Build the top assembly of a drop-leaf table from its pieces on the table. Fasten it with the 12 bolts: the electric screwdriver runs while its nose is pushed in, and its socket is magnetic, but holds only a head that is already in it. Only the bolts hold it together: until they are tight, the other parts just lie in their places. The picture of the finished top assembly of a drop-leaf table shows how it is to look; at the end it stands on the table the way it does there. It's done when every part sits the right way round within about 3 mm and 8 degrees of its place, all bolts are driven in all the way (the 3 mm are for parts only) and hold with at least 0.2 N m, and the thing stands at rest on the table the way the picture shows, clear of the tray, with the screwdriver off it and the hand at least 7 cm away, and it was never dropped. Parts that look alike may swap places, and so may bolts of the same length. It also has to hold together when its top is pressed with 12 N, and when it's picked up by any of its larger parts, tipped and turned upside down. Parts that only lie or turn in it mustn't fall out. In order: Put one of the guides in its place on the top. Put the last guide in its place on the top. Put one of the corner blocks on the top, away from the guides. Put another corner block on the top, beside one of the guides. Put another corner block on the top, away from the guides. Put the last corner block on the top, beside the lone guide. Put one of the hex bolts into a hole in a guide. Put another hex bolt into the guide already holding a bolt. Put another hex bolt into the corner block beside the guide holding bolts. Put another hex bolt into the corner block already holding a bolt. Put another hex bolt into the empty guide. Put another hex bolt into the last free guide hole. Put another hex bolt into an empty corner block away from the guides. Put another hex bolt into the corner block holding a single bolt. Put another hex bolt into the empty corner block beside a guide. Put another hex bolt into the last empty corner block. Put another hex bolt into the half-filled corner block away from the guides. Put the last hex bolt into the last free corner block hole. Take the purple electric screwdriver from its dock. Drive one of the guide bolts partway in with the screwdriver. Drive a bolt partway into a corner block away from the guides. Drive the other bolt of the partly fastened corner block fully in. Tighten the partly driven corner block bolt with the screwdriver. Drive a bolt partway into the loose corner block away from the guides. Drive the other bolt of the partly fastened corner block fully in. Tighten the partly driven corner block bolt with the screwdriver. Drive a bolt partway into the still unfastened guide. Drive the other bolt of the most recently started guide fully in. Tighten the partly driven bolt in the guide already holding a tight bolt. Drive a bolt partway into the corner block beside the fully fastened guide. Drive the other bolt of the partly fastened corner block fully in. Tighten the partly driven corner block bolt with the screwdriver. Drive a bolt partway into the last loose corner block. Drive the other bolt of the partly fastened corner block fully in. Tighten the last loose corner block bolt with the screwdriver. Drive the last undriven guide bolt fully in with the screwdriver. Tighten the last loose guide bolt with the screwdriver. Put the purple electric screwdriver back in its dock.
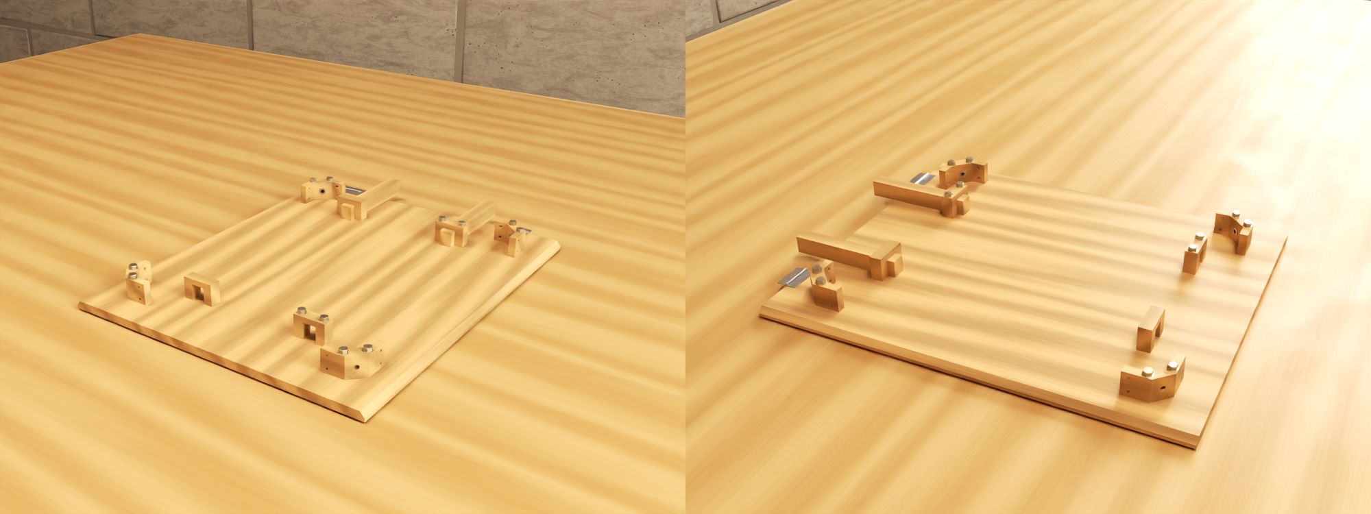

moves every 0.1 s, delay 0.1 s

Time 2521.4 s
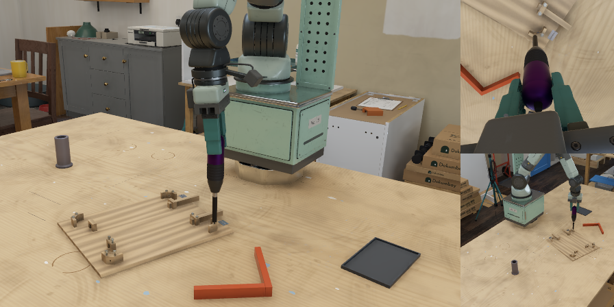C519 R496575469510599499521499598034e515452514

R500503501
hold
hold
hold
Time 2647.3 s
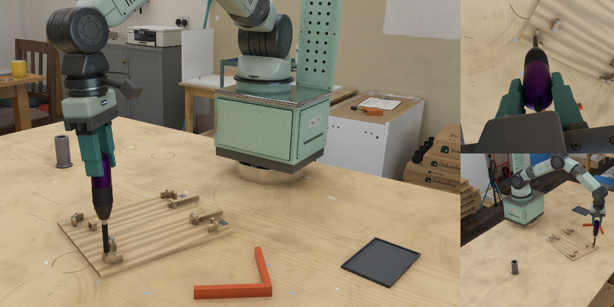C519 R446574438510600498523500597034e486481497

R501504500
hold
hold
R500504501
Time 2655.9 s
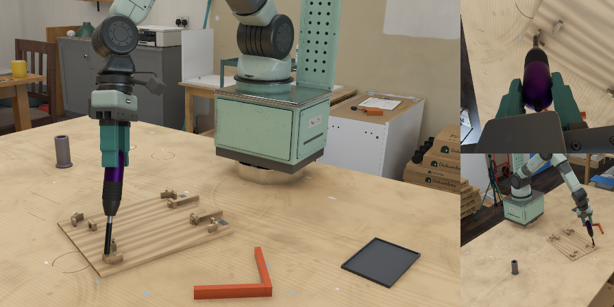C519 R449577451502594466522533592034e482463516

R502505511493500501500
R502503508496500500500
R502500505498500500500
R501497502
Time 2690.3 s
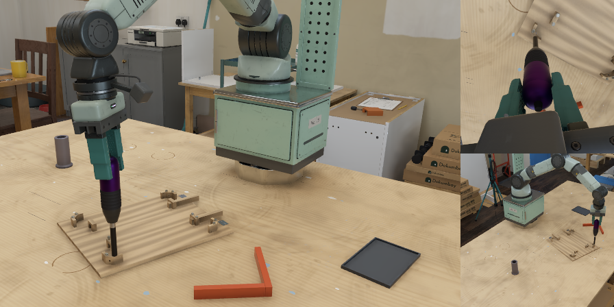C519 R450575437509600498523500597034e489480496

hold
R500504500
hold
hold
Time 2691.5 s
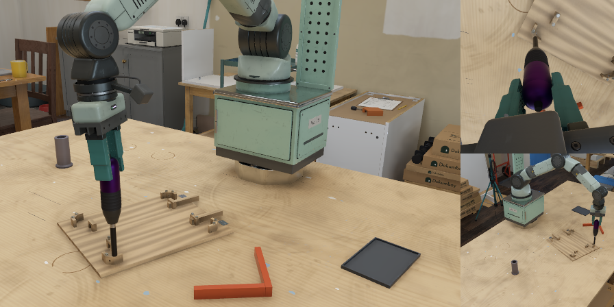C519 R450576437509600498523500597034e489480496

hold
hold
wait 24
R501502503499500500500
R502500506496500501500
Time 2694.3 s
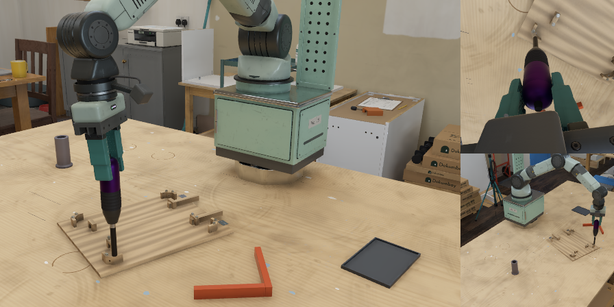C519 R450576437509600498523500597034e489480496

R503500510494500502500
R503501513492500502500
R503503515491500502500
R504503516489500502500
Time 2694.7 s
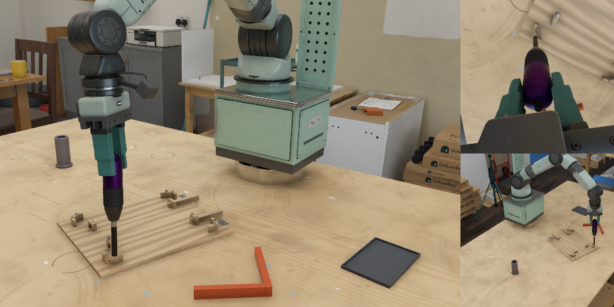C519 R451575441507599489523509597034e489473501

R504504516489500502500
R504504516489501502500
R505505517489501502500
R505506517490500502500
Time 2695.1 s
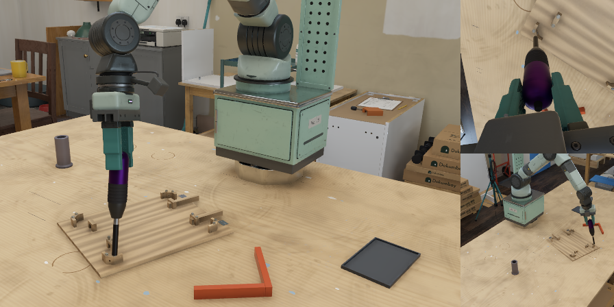C519 R452576447503596473522526594034e487465511

R504506515491499502500
R504507514492500502500
R503506511493500501500
R502504508496500500500
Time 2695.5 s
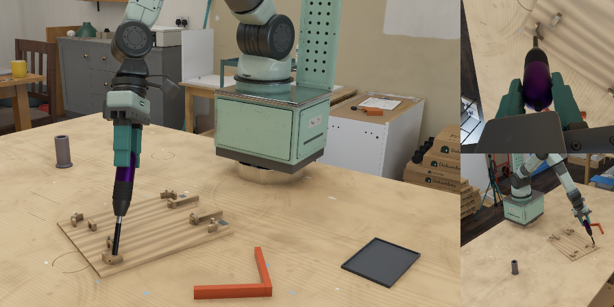C519 R454578453499591458521541589034e479461522

R501500504498499499500
R501497501501499499500
R500490494506499498500
R498482486510500498500
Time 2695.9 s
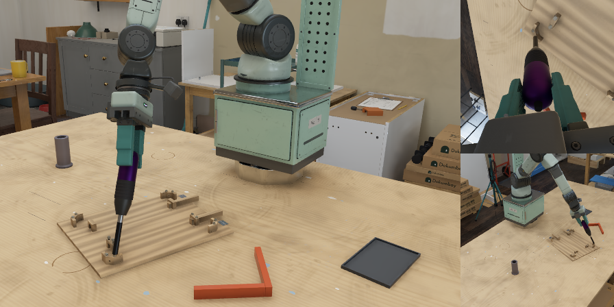C519 R454579455499589454521545587034e474461528

R496479485511500498500
R495480489509501499500
R493483493509501498500
R490484495511500498500
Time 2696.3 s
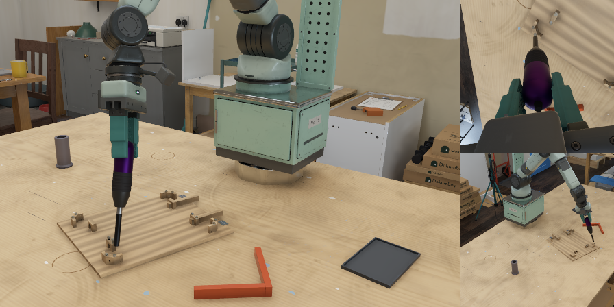C519 R453572451502595467522531592034e488460516

R487488497513500497500
R487492498513500497500
R487497499513500498500
R488501499512500498500
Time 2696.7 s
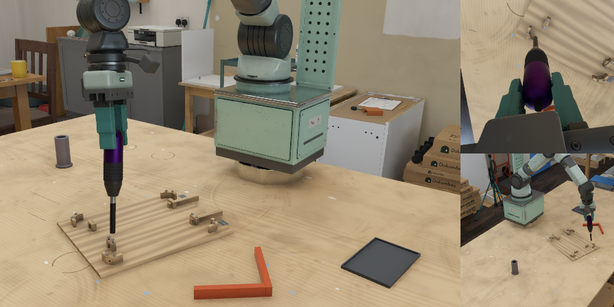C519 R449567449507599485523513596034e490464509

R492503498509500498500
R495504498505500499500
R499503498
hold
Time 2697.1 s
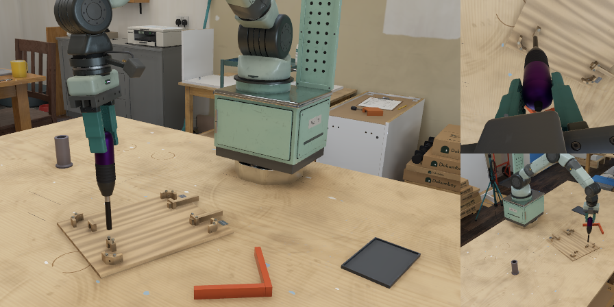C519 R445568449509600498523500597034e488471503

R500499500500500500500
hold
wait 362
R501500500
R504503499
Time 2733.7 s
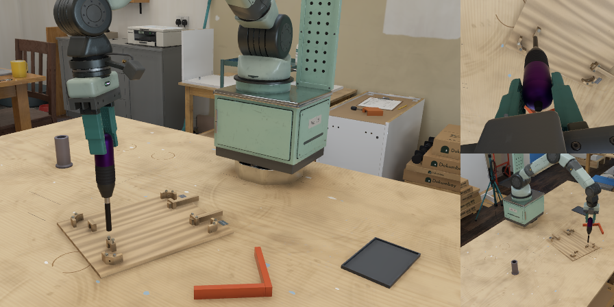C519 R445568449509600498523499597034e488471503

R507506498
R505507499
R502507500
R500504500
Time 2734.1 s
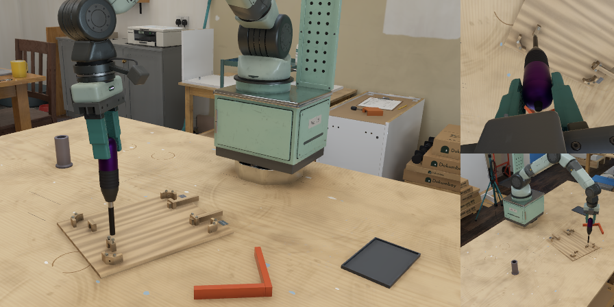C519 R447571448509600498523500597034e489472502

hold
R500499500
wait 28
R499499500
hold
hold
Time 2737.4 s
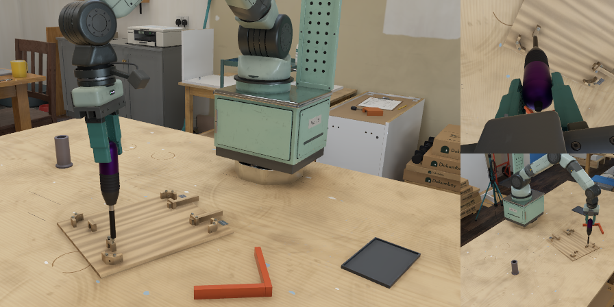C519 R447572448509600498523500597034e488472502

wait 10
R500501500
R500503500
R500505500
R500505500
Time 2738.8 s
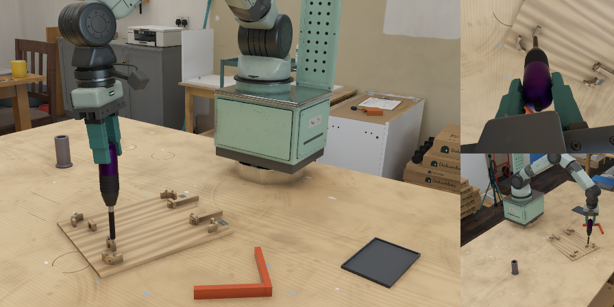C519 R447573448509600498523500597034e488473502

R500506501
R500504501
hold
hold
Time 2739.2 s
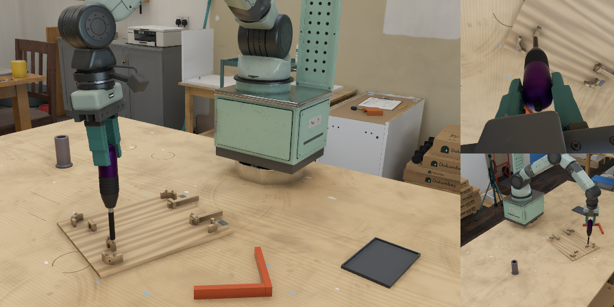C519 R447573448509600498523500597034e488473501

R500504501
hold
hold
hold
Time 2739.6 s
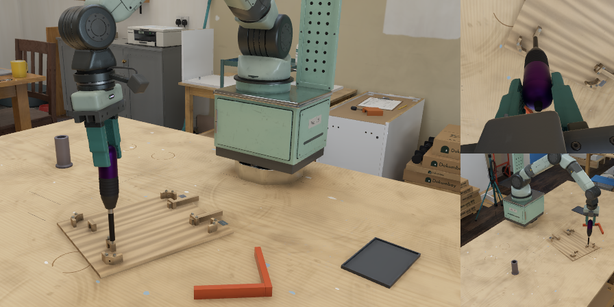C519 R447574448509600498523500597034e488473501

R501504501
hold
hold
R500504501
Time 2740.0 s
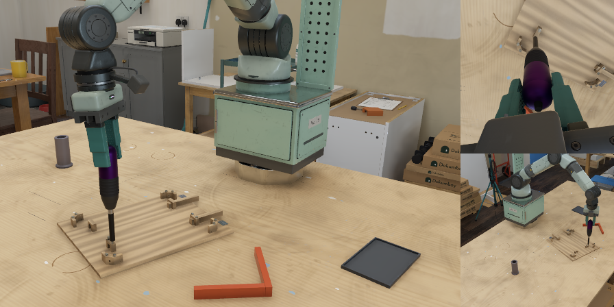C519 R447574448509600498523500597034e488473501

hold
hold
R501504501
hold
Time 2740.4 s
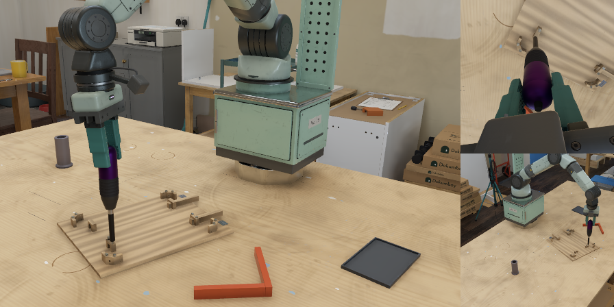C519 R447574448509600498523500597034e488473501

hold
R500504501
hold
hold
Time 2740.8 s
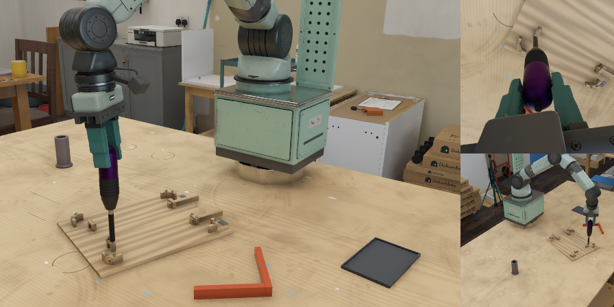C519 R447574448509600498523500597034e488473501

hold
hold
hold
hold
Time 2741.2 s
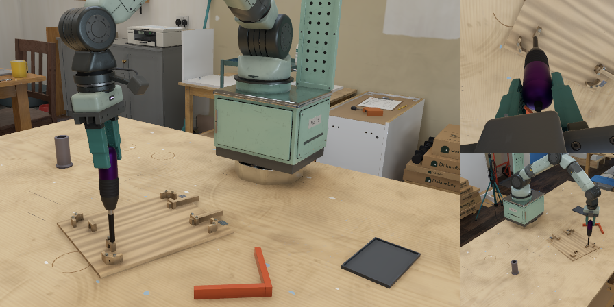C519 R447574448509600498523500597034e488474501

hold
hold
R500504501
R500505501
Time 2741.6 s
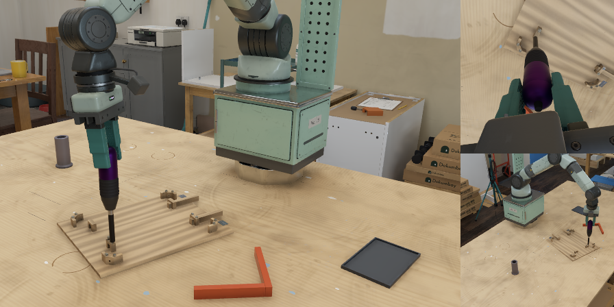C519 R447575448509600498523500597034e488474501

hold
hold
hold
hold
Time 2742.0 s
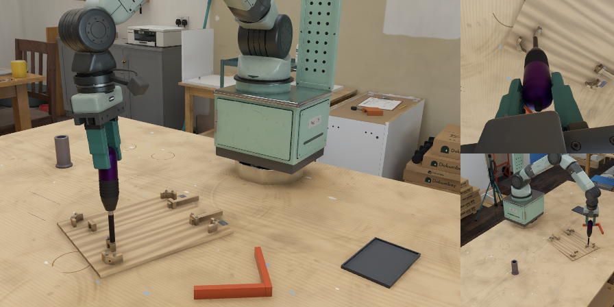C519 R447575448509600498523500597034e488474501

R501504501
R501505501
hold
hold
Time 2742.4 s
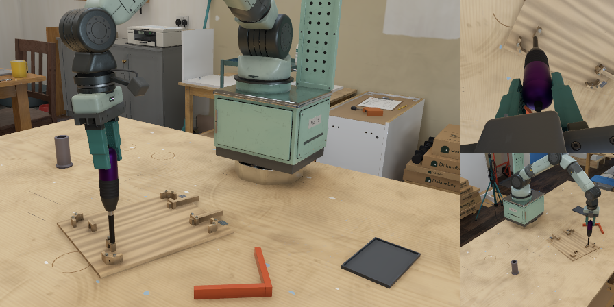C519 R447575448509600498523500597034e488474501

hold
hold
hold
hold
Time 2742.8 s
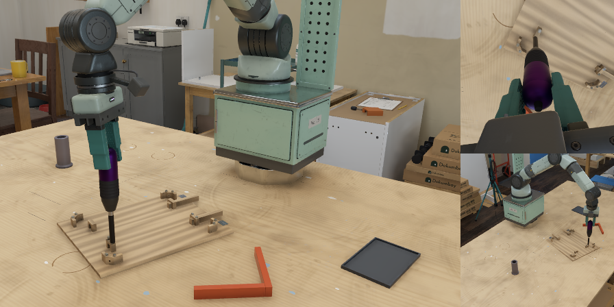C519 R447575448509600498523500597034e488474501

R500505501
hold
hold
hold
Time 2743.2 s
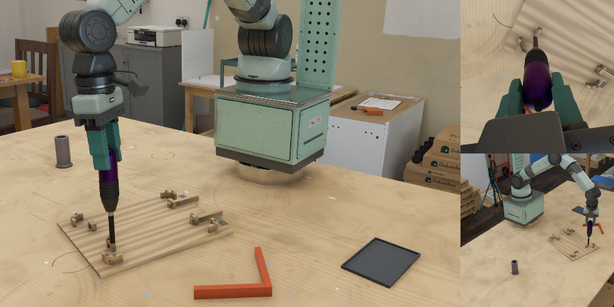C519 R447575448509600498523500597034e488474501

hold
hold
hold
R501505501
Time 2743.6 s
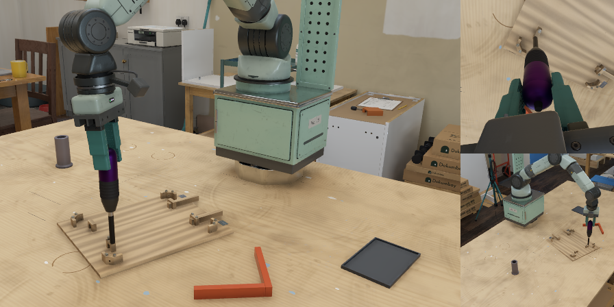C519 R447575448509600498523500597034e488474501

hold
hold
hold
hold
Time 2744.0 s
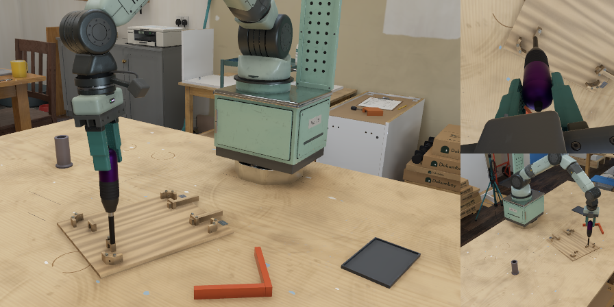C519 R447576448509600498523500597034e488474501

hold
R500505501
hold
hold
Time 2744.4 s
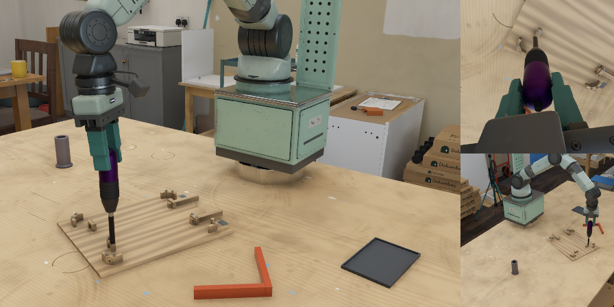C519 R447576448509600498522500598034e488474501

hold
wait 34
R501504502
R501502504499500500500
R502500507497500501500
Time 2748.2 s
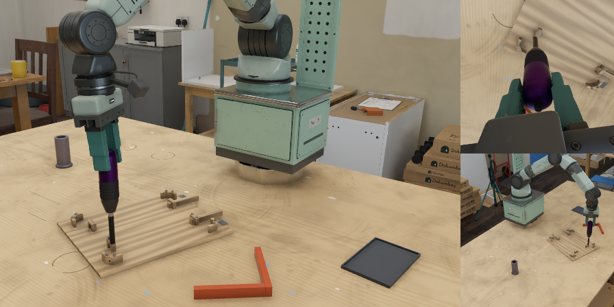C519 R447576448509600498523500597034e488474501

R503500511494500501500
R503501514492500502500
R503503516490500502500
R504504516490500502500
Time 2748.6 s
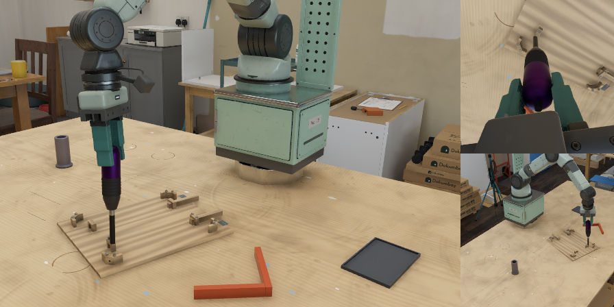C519 R448575452507599489523510597034e488468506

R504504517490500502500
R505504517490500502500
R504506517490500502500
R504507517490500502500
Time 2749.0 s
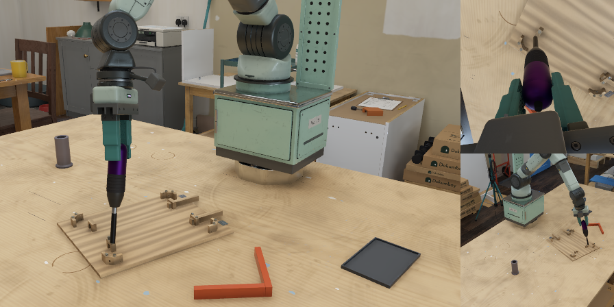C519 R449576458503596473522526594034e485461517

R504507516491500501500
R504506514492500501500
R503505511494500500500
R502504508497500500500
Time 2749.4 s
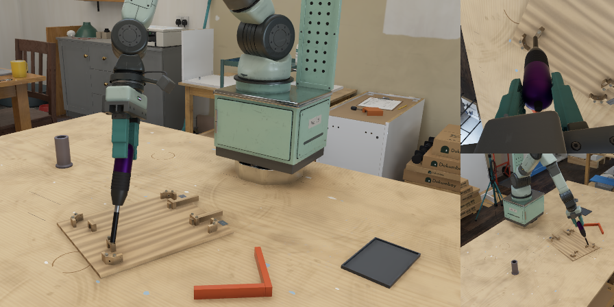C519 R451578464499590457521542588034e475459531

R501500505499500500500
R501496501501500499500
R499489493506499498500
R497482485510500498500e539491463
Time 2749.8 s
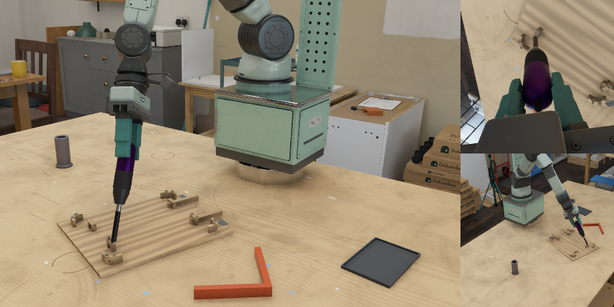C519 R451579467499589455521545587034e471459536

R496480483511500498500
R495484487510500498500
R492486487511500498500
R488487485514500497500
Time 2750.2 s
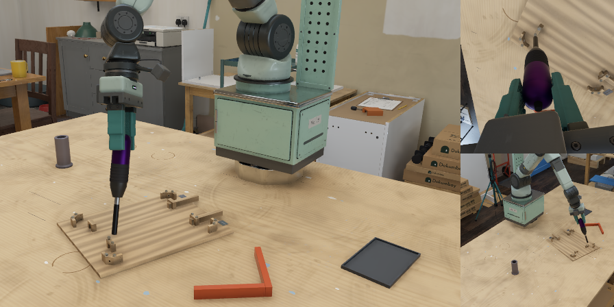C519 R450572461503595468522531593034e484457523

R486491484516500497500
R485495485516500497500
R488500488513500498500
R491502490509500498500
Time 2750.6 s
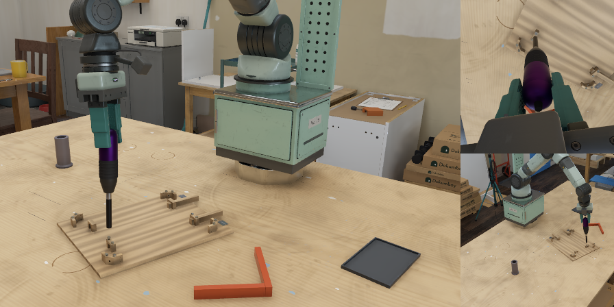C519 R445568455507599490523508597034e487465510

R496502494505500499500
hold
hold
hold
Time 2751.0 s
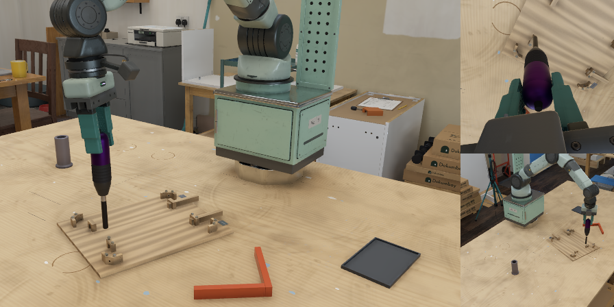C519 R442569452509600499523499597034e486471505

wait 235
R501500500
R504503498
R507506497499501501500
R505507498
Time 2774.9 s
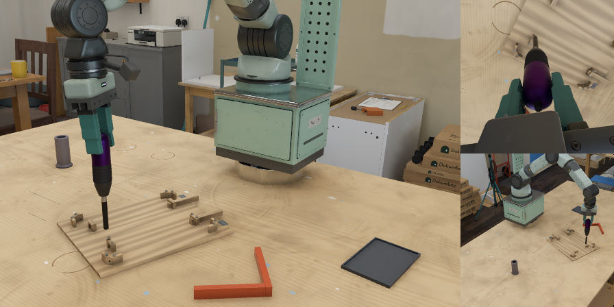C519 R443570452509600499523499597034e486471505

R501506499500500500500
R500504500
R500502500
hold
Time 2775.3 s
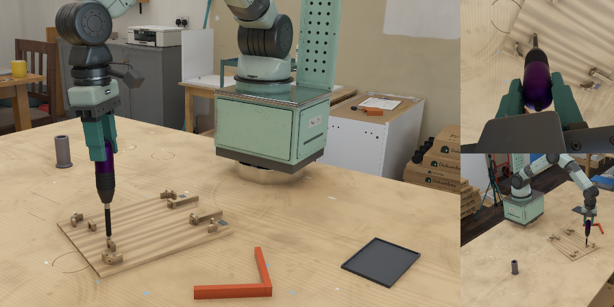C519 R444573452509600498523500597034e486472504

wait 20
R499500500
hold
hold
hold
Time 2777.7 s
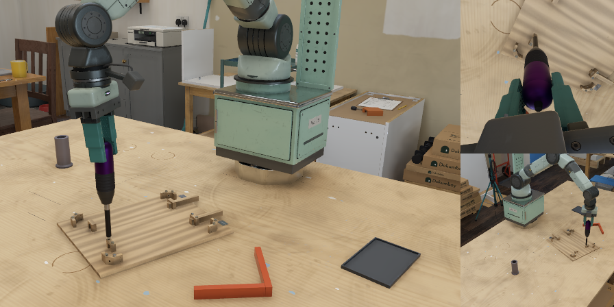C519 R444573452509600498523500597034e486472504

hold
hold
hold
hold
hold
hold
hold
hold
R500499499
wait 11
R500500500
R500502500
R500504500
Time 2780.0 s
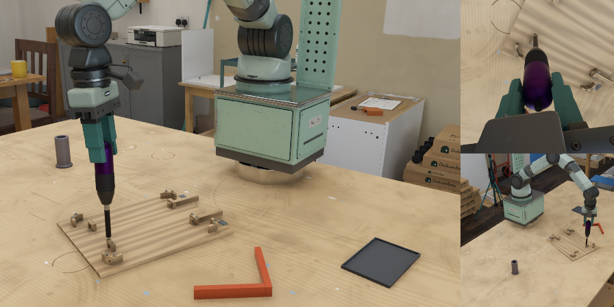C519 R444573451509600498523500597034e486472504

R500506500
hold
hold
hold
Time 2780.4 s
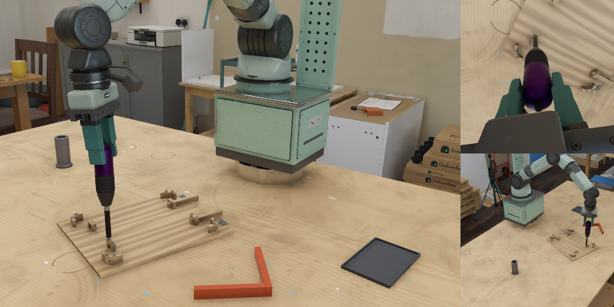C519 R444574451509600499523499597034e486473503

R500503500
hold
R500504500
hold
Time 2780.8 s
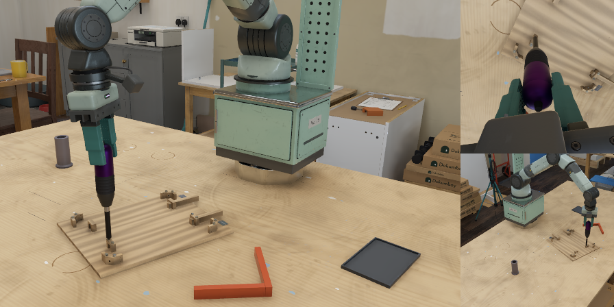C519 R444574451509600499523499597034e486473503

R501504501
hold
R500504500
R500504500
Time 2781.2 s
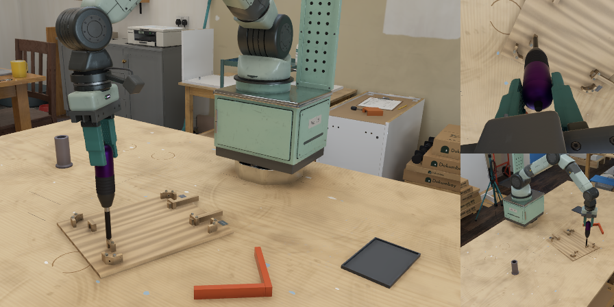C519 R444575451508600498523500597034e486473503

hold
hold
R500504500
hold
